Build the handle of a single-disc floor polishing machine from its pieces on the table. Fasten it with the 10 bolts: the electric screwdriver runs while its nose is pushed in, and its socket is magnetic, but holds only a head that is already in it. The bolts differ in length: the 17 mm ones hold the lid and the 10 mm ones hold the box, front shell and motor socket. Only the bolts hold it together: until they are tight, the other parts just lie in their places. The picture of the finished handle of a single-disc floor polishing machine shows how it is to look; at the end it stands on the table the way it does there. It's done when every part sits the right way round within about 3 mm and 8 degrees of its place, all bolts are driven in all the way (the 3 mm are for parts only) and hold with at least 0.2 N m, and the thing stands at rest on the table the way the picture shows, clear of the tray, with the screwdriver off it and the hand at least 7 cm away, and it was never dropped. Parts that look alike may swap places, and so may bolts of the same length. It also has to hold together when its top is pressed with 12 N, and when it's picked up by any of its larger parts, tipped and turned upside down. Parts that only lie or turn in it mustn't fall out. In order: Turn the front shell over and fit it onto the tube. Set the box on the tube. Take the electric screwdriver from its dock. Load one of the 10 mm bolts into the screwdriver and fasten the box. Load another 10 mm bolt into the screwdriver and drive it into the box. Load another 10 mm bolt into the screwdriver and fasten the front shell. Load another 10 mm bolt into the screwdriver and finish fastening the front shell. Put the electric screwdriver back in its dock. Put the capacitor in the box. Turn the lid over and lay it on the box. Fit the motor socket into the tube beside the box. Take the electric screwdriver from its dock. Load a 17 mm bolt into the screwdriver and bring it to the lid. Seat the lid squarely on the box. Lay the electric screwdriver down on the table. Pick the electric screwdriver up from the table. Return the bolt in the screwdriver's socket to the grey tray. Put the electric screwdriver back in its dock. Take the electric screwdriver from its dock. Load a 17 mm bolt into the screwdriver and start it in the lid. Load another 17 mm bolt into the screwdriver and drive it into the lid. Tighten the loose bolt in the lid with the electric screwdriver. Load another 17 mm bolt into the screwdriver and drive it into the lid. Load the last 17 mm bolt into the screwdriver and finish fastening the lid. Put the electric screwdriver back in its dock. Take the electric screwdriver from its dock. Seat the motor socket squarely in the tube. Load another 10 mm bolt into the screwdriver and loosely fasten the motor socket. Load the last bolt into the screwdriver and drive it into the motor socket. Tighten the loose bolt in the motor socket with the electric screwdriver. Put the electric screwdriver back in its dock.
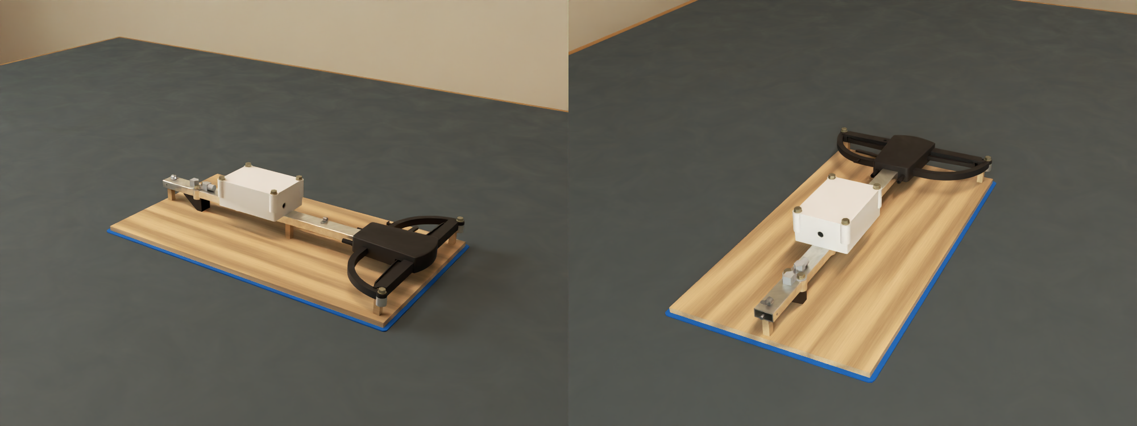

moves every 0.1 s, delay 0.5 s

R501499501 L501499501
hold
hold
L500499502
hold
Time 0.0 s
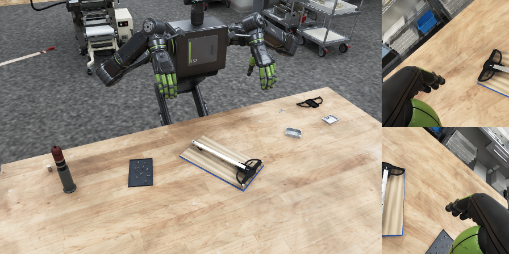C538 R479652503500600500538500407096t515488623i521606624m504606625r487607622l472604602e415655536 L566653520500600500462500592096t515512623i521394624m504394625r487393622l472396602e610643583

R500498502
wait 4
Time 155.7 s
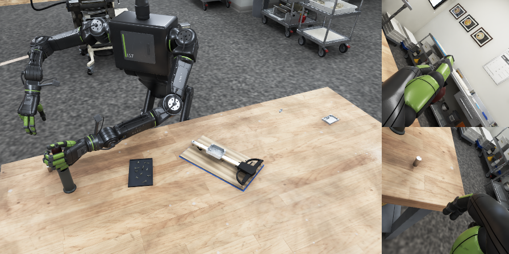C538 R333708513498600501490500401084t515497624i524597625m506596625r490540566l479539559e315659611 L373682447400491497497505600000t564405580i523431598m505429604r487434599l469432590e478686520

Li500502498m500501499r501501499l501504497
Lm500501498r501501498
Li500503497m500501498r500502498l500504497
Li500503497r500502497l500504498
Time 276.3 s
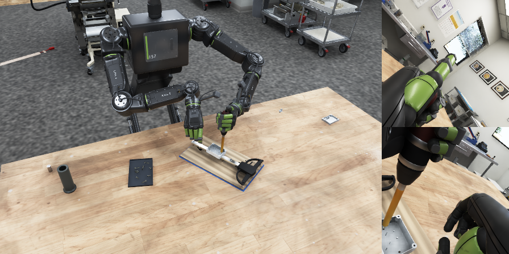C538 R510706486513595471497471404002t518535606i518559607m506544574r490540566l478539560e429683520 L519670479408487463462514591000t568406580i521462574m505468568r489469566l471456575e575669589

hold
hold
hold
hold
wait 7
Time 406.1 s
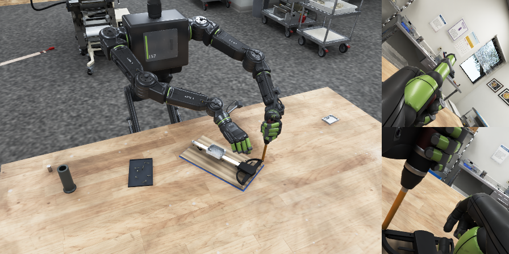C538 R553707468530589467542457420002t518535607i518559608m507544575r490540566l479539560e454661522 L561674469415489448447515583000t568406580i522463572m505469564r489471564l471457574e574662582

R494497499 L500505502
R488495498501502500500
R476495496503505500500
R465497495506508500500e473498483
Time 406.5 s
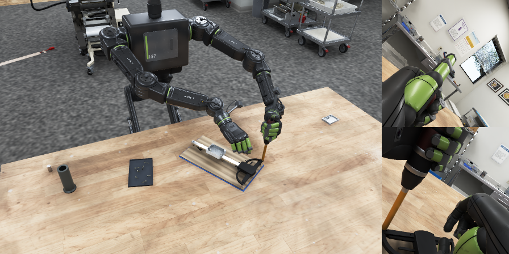C538 R553707468530589467542456421002t518535607i518559608m507544575r490540566l479539560e454661522 L561674469415489448447516583000t568406580i522463572m505469564r489471564l471457574e573663583

R455500494508511500500
R449502494509512500500i500499499
R447503494509513501500t500502498i500497498m500500499r500500499l500500499e463501486
R447504495509514501500t501504498i501495498m500500497r500500497l500500497
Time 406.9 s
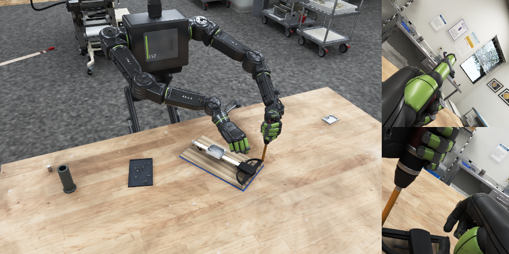C538 R546705467529590468538459417002t518535607i518559608m507544575r490540566l479539560e449661518 L561674469415488448447515583000t568406580i522463572m505469564r489471564l471457574e573663583

R448504495508515501500
R447504495508515502500t500503499m500500497r500500497l501500497e468500493
R447503494508515502500t499498502i499503502m500500502r500500502l500500502
R447503493508515502500t499497502r500500502l500500502
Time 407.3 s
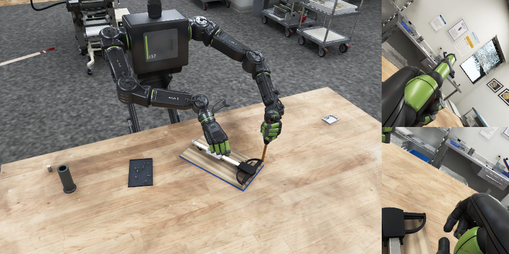C538 R527706465524593474524468408001t518535606i518558607m507544574r490540566l479539560e433661511 L561674469415488448447515583000t568406580i522463572m505469564r489471564l471457574e573664583

R448505494508515503500e471499497
R449505495508514503500t500499500r500500502l500500501
R450503494508514503500 L500504501
R449503494507515503500r500500501e474497500
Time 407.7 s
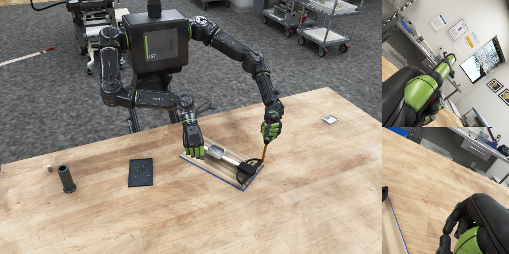C538 R502708462517597481501480402000t518538606i519556607m507543572r490540564l479539558e419661508 L561674469415488448447515583000t568406580i522463572m505469564r489471564l471457574e573663583

R449503494506515503500
R449502494506515504500
R449503494506515504500
R452505495506514504500e480497503
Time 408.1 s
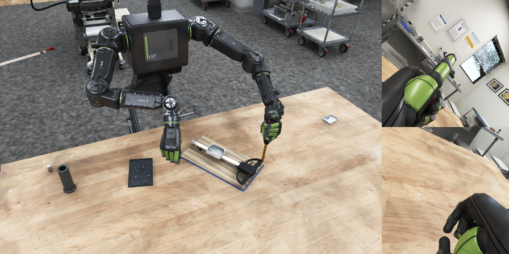C538 R480710460510599489481491402000t518536606i518558608m507544574r490540566l479539559e406661507 L561674469415488448447515583000t568406580i522463572m505469564r489471564l471457574e573664583

R461507496505512503500
R472508497503509503500
R484508499 L500505502
R494506500
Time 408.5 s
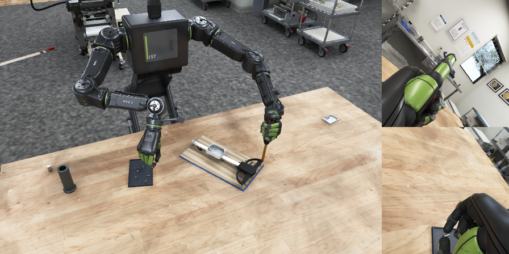C538 R461712457504600495462497407000t518536606i518558608m507544574r490540566l479539559e395661508 L561674469415489448447515583000t568406580i522463572m505469564r489471564l471457574e573664583

R498503500
hold
R500499501500501500500
hold
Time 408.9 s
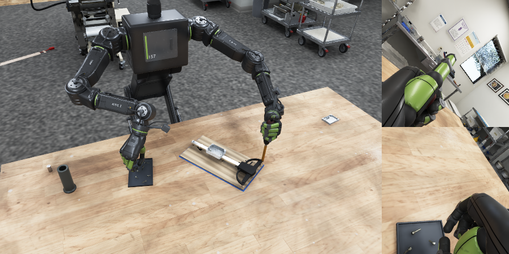C538 R448716456500600500450500413000t518536606i518558608m507544574r490540566l479539559e390661509 L561675469415489448447515583000t568406580i522463572m505469565r489471564l471457574e573664583

hold
hold
L501495501
L501482501
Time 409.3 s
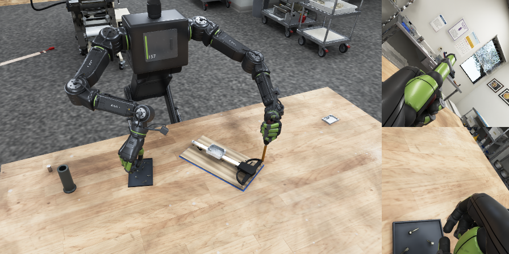C538 R447716456500600500450500413000t518536606i518558608m507544574r490540566l479539559e389661509 L561675469415489448447516583000t568406580i522464572m505469564r489471564l471457574e573664583

L501479502
L500484502
hold
L499497501
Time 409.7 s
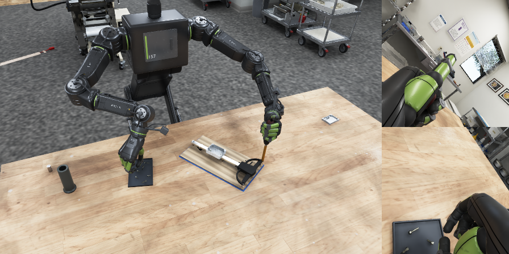C538 R447716456500600500450500413000t518536606i518558608m507544574r490540566l479539559e389661509 L561674469415489448447515583000t568406580i522464572m505469564r489471564l471457574e574663583

hold
hold
hold
hold
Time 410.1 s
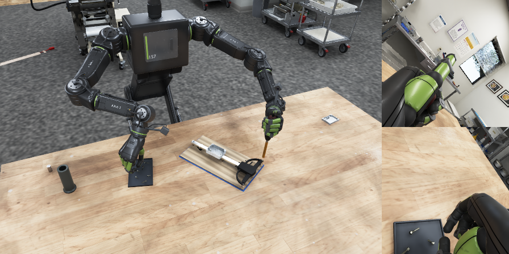C538 R447716456500600500450500413000t518536606i518558608m507544574r490540566l479539559e389661509 L562669469415488448447515583000t568406580i522464572m505469564r489471563l471457574e575661585

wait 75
R499499500500497500500
R499499500501492500500
R499499500502484500500
R499499500502473499500
R498499500503464498500t500496500i500504499e473491507
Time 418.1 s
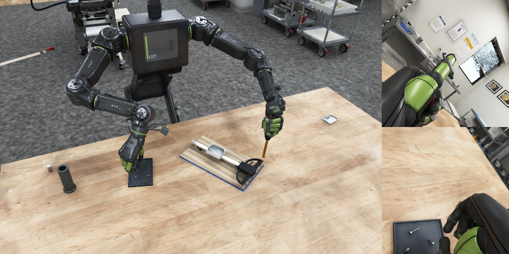C538 R448716456500600500450500413000t518536606i518558608m507544574r490540566l479539559e389661509 L562669469415488448447515583000t568406580i522464572m505469564r489471563l471457574e575661585

R498498499504459498500
R499497499504458497500i500503500
R499499499504458496500 L499499501
R499499500504459495500e487492504
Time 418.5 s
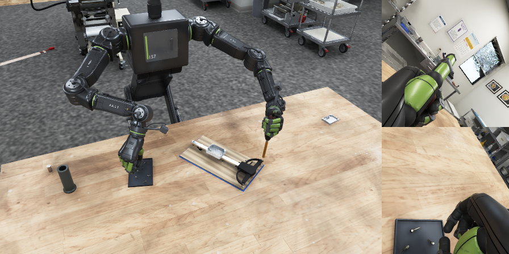C538 R448716456500600502466502406000t518536606i518558608m507544574r490540566l479539559e384660510 L562669469415488448447515583000t568406580i522464572m505469564r489471563l471457574e575661585

R499499499504461495500
R499498499503463495500
R500498499503464494500
R500499500503464494500
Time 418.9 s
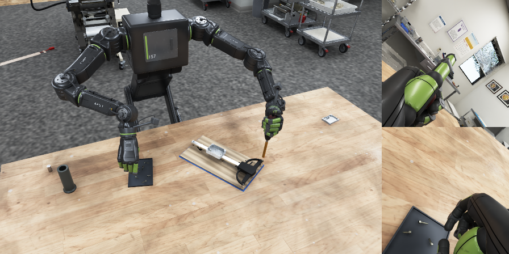C538 R447716455500600508524508403005t517532606i518562608m507544574r490540566l479539559e373657514 L562669469415488448447515583000t568406580i522464572m505469564r489471563l471457574e575661585

R500499500503464494500
R500499501503463493500
R500498501503467493500
R500498501502475495500
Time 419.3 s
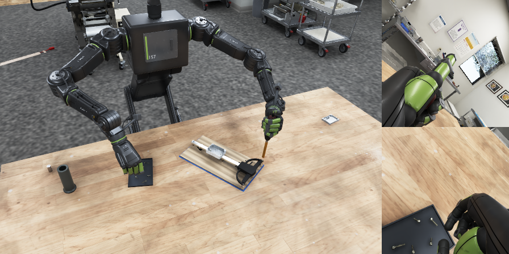C538 R447716455500599514577509437006t517532606i518562608m507544574r490540566l479539559e373656514 L562669469415488448447515583000t568406580i522464572m505469564r489471563l471457574e575661585

R500498501501485497500
R499499501500493499500
R499499501500498500500
hold
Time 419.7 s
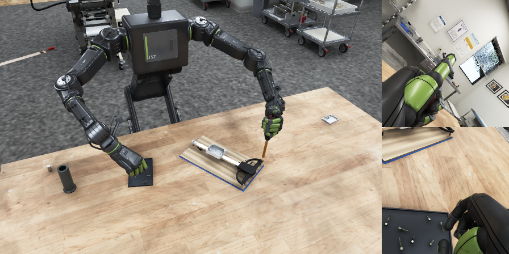C538 R447716455501598519598503479006t517532606i518562608m507544574r490540566l479539559e384660510 L562669469415488448447515583000t568406580i522464572m505469564r489471563l471457574e575661585

hold
hold
hold
hold
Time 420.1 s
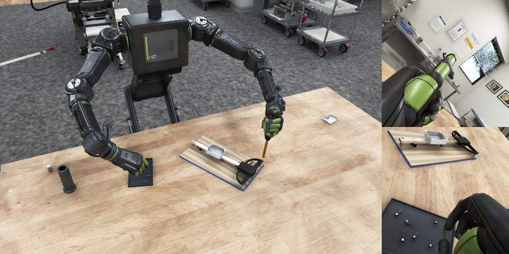C538 R447716455501598521600499498006t517532606i518562608m507544574r490540566l479539559e390660509 L562669469415488448447515583000t568406580i522464572m505469564r489471563l471457574e576661585

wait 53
R499502502500501500500
R499507502e502500500
R500514503500502500500
R500518502500503500500
R500520503 Lm500498495
R500518502
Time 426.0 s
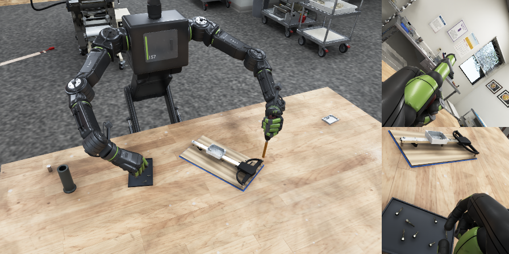C538 R447716455501598521600500498006t517532606i518562608m507544574r490540566l479539559e390661509 L562669469415488448447515583000t568406580i522464572m505469564r489471563l471457574e575661585

R500514502
R500510502 Lr500498495
R500506501
R500503500
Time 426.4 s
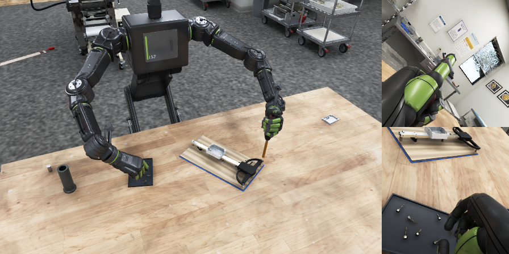C538 R447723455501598521600500494006t517532606i518562608m507544574r490540566l479539559e391663509 L562669469415488448447515583000t568406580i522464572m505469564r489471563l471457574e575661585

hold
R499500501
hold
Ri499501500
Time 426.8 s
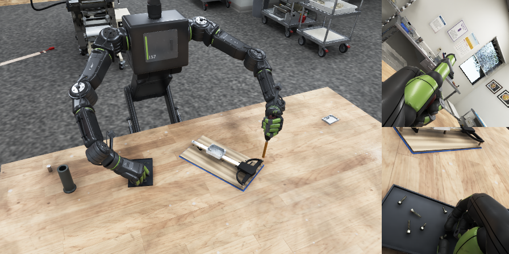C538 R447730455501598521600500495006t517532606i518562608m507544574r490540566l479539559e393666510 L562669469415488448447515583000t568406580i522464572m505470564r489471563l471457574e575661585

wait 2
R499501501t499499501
R499502501t499501500i500499500
R499502502t500504499i501497499m500500499r500500498l500500499
Rt500506498i501494498m500500497r500500497l501500497
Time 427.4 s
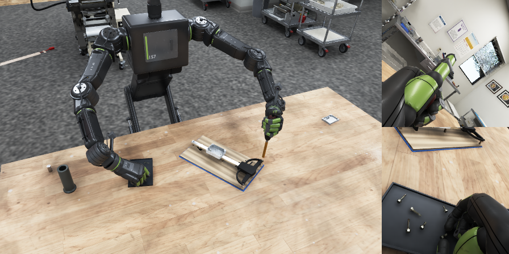C538 R447730455501598521600500494006t518532606i518562608m507544574r490540566l479539559e394666509 L562669469415488448447515583000t568406580i522464572m505470564r489471563l471457574e575661585

Rt500506498r500500497
Rm500500497r500500497l501501497
Rt499504499i500498499m500500497r500500497l501500498
R500501502i500498499m500500497r500500497l500500498
Rt500503500i501497500m500500497r500500497l500500498
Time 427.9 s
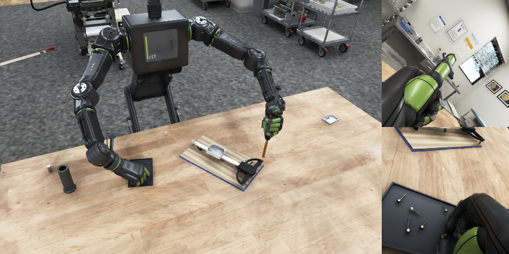C538 R447730455501598521600500494001t518535605i519559607m507544573r490540564l479539558e394666510 L562669469415488448447515583000t568406580i522464572m505470564r489471563l471457574e575661585

R500501501m500500497l500500498
Rt500503499i500498500m500500497r500501497l500501498
Rt500503500i500498500m500500497l500501498
Rt499501500i499500500
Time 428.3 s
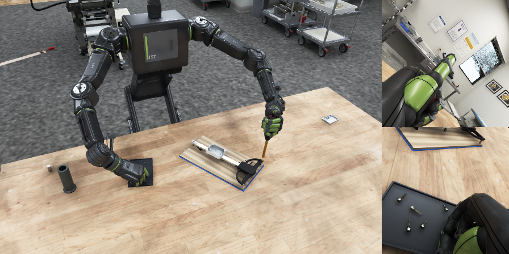C538 R447730455501598521600500494000t518539604i519556605m507544569r490540561l479539555e394666510 L562669469415488448447515583000t568406580i522464572m505470564r489471563l471457574e575661585

Rt499503499i500498499m500501498r500501499l500501499
R499502502i500497499
Rt500504499r499501499
Rr499501499
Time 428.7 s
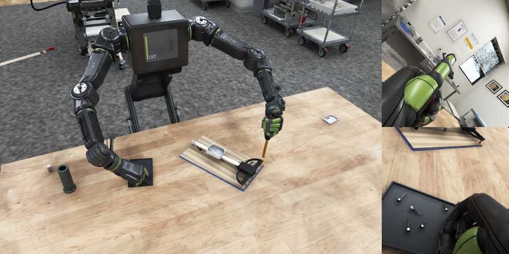C538 R447730455501598521600500494000t519540604i519554606m507544565r490540558l479540553e394666509 L562669469415488448447515583000t568406580i522464572m505470564r489471563l471457574e575661585

Ri501496499
Rr500501499
R499501502i501496498
R499500503t499505498
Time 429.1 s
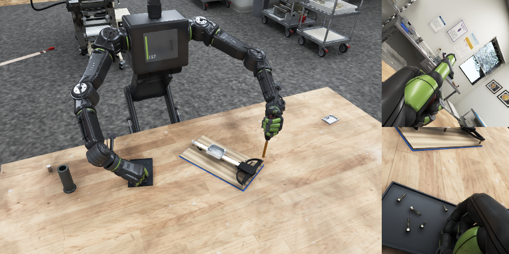C538 R447730455501598521600500494000t519540605i519554606m507545563r490541557l478541551e394666509 L562669469415488448447515583000t568406580i522464572m505470564r489471563l471457574e575661585

R499499503
R499496502
R500493501
R500490501
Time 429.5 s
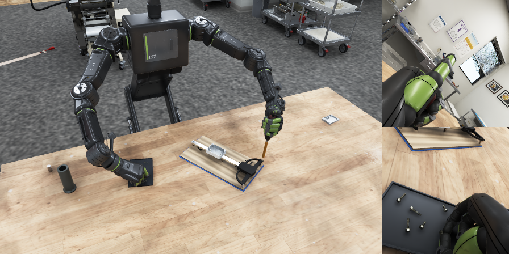C538 R447730455501598521600500494000t519540605i520553607m507545563r490542556l478541551e394666509 L562669469415488448447515583000t568406580i522464572m505470564r489471563l471457574e575661585

R499491501
Rt501504498
hold
hold
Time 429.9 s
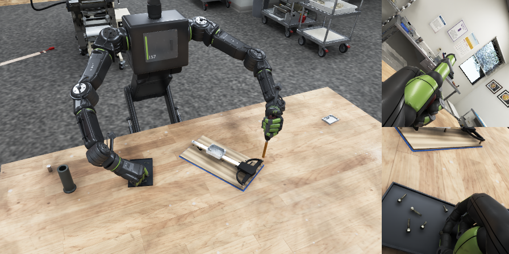C538 R447729455501598521600500495000t518541605i519554607m507545563r490543556l478541551e393666509 L562669469415488448447515583000t568406580i522464572m505470564r489471563l471457574e575661585

hold
R500499502
hold
hold
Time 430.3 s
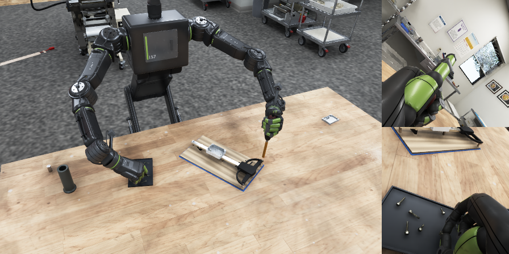C538 R447727455501598521600500494000t518541605i519554607m507545563r490543556l478541551e392665509 L562669469415488448447515583000t568406580i522464572m505470564r489471563l471457574e575661585

hold
hold
hold
hold
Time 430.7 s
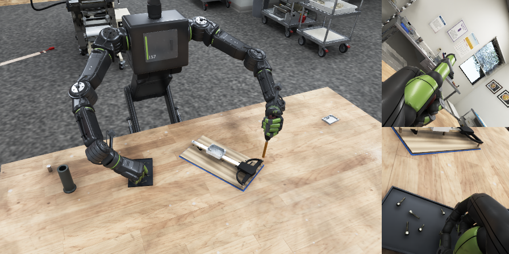C538 R447727455501598521600500494000t518541605i519554607m507545563r490543556l478541551e392665509 L562669469415488448447515583000t568406580i522464572m505470564r489471563l471457574e575661585

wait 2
R500497501 L499496501
R500493501499501500500 L499492502
R500487501498503499500 L496488501501500501500
R498482502496507498500 L489486499501500504500
R497481504494513497500 L480487496502499507500
R497484507492520495500e454493516 L468493494503499512500
R498486508490525494500 L459498492503499516500
R498489509489528492500t501505498i501495497 L453502490504500518500
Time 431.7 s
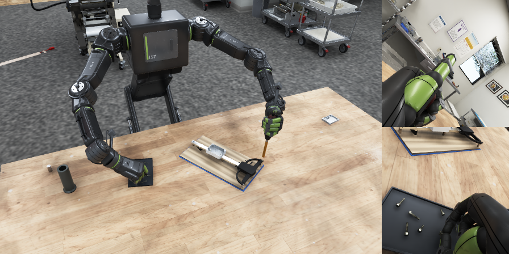C538 R448726455501598520600500493000t518541605i519554607m507545563r490543556l478541551e390664510 L562667469416487448447515583000t568406580i522464572m505470564r489471563l471457574e576660586

R498490509490527490500 L455502491504500517500i500500496
R499491509492523490500 L460501492503500515500
R501492509494519491500e482503515 L466501493502500514500e477524490
R501493508495518491500 L467501493502501513500
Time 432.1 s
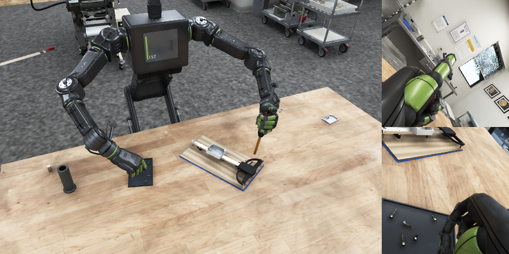C538 R447719456510599509596493471000t518541605i519554607m507545563r490543556l478541551e371661516 L552663466419477447445504583000t568406580i522464572m505470564r489471563l471457574e574665585

R500493507495519490500e489522519 L467501493502501513500
R500493507495520489500 L466501493502502514500
R499493508495522487500 L462501491502502516500
R500491508494524484500 L459500490502503517500
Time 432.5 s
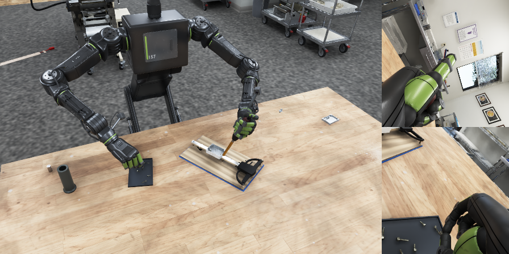C538 R447715459522597490577476441000t518541605i520554607m507545563r490543556l478541551e359659524 L534664462426460445446487583000t568406580i522464571m505470564r489472563l471457574e565677582

R500491508495525482500 L456501489501504518500
R499490508496525481500 L455499489501504519500
R500490508496524480500 L454501490501504519500
R501490507497522479500 L457502491500505517500
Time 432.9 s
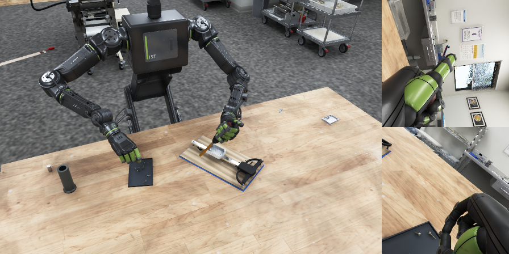C538 R447712461532592476554461425000t518541605i520554607m507545563r490543556l478541551e354669533 L520664458434447446452474584000t568406580i522464571m505470564r489472563l471457574e552687577

R503491505498519482500 L465502493500504514500m500498495
R507491503498514487500 L477500495500503510500e482493488
R510492501499508492500 L488499498
R510494500
